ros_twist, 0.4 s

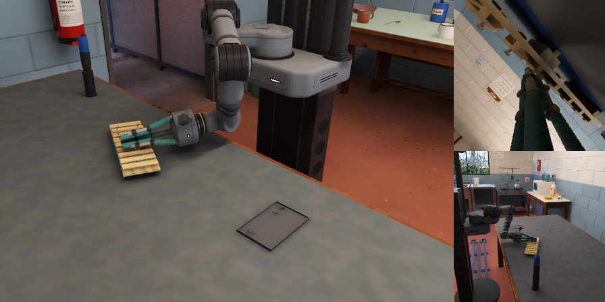R 546 -102 58, 90 -43 -10, -9 4 -100, 12. Base. Camera 1083 824 612, -62 -61 -49, -71 71 1

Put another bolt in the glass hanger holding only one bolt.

twist: {linear: {x: -0.004, y: 0.143, z: 0.028}, angular: {x: 0.25, y: 0.37, z: -0.31}}
gripper: {position: 0.011}
cmd_vel: {linear: {x: 0.000, y: 0.000}, angular: {z: 0.000}}
